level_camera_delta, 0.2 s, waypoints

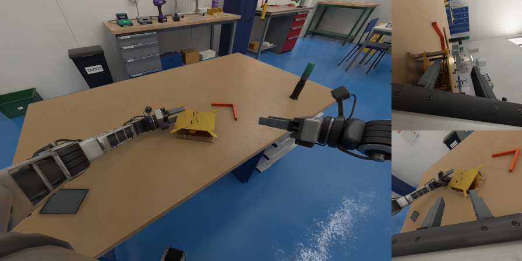R 208 277 317, -68 34 65, 73 40 55, 50. L -66 427 540, 89 -2 45, 15 -93 -33, 58. Base. Head 14 45. Camera 507, 0 71 71, 100 0 0

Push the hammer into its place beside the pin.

R500500500500500500500 L501500501500500501500
